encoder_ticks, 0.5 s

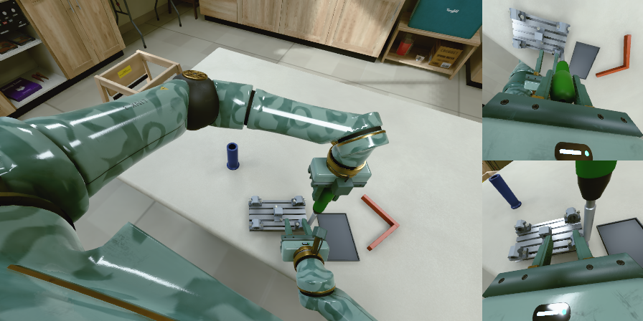R joints 25 15 -80 78 -34 -42 -82, 419 40 61, 77 44 -47, 50 -86 0, 39. L joints 74 10 -92 80 -138 99 72, 448 4 212, 0 0 -100, 50 -87 0, 36. Torso joints 449. Base. Camera 98 37 719, 53 31 -79, 50 -87 0
2328,2213,1140,2932,1665,1566,1116,39,2892,2160,1004,2961,480,3176,2863,36,449,0,0,2048

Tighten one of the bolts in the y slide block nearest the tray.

2329,2213,1139,2930,1668,1567,1115,39,2885,2159,1000,2958,473,3169,2868,26,448,0,0,2048
